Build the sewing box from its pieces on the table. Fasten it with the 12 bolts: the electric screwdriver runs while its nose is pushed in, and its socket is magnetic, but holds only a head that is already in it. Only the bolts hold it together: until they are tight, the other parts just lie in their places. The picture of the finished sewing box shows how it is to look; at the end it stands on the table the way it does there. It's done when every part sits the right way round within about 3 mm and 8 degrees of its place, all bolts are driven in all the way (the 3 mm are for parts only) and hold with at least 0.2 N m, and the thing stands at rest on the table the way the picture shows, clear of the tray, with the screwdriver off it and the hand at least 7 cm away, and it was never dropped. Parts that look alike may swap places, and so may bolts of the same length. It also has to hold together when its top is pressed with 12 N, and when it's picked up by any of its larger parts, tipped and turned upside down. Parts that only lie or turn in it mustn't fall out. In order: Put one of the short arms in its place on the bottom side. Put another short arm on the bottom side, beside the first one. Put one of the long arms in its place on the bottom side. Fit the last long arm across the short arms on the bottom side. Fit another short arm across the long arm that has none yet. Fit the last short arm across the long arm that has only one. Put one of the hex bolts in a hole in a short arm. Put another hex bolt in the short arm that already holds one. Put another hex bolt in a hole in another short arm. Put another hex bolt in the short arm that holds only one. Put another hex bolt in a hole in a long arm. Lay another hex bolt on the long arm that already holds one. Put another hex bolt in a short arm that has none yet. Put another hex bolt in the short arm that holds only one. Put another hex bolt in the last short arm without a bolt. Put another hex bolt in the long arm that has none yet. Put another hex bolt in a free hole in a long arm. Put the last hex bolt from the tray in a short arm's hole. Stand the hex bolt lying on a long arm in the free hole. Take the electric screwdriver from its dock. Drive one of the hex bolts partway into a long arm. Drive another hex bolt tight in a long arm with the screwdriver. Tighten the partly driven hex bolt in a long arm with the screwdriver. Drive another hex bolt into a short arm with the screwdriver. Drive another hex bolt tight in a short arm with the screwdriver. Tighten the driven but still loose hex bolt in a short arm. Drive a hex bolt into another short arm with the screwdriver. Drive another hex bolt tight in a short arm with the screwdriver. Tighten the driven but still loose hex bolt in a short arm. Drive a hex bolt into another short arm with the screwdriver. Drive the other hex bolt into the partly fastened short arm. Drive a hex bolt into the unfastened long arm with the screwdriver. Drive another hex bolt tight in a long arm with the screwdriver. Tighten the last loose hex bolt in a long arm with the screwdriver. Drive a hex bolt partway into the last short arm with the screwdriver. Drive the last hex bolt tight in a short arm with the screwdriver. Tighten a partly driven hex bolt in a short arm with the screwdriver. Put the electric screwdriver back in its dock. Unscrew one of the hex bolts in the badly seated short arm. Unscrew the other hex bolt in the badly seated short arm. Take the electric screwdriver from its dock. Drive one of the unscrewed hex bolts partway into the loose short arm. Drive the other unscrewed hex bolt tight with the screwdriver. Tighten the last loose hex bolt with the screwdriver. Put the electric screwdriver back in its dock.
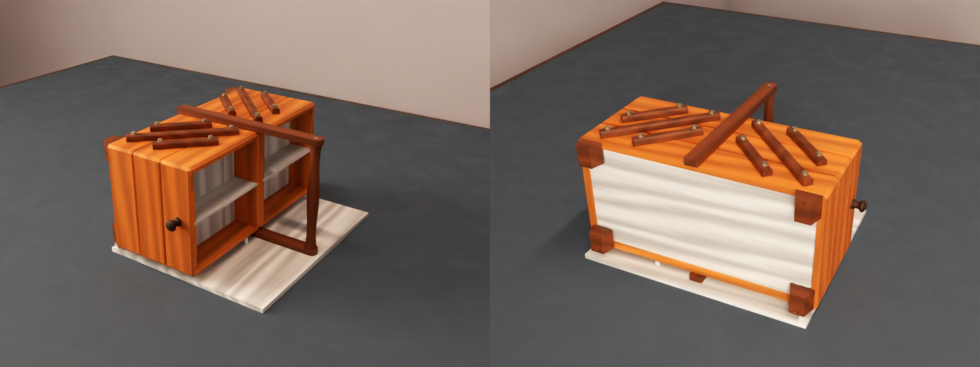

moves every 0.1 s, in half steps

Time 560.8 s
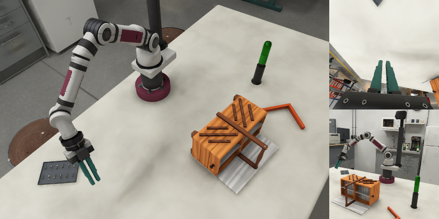C551 R428703339527584454574513566009

R398528527500540493500
R403528533500540493500
R405530536500540493500
R408532540501540492500
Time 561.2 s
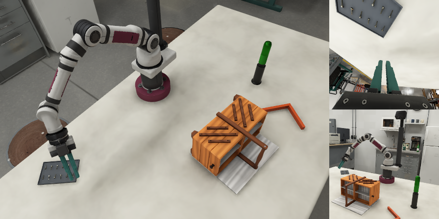C551 R407709346517583447591508542009

R412536542501538492500
R414542542500536493500
R427544538501530494500
R445542530502524496500
